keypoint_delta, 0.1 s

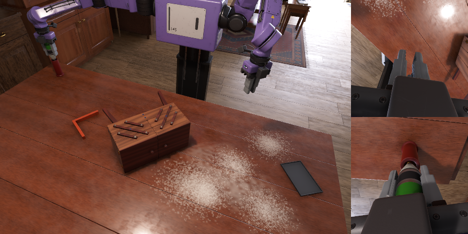R -709 635 1192, 0 100 -1, -99 0 11, 37. L 309 512 709, 0 100 0, -94 0 -34, 14. Base. Camera 785, 2 69 73, 100 -3 0

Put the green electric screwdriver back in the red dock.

R501511500488501501507500499 L501500500 B500500500
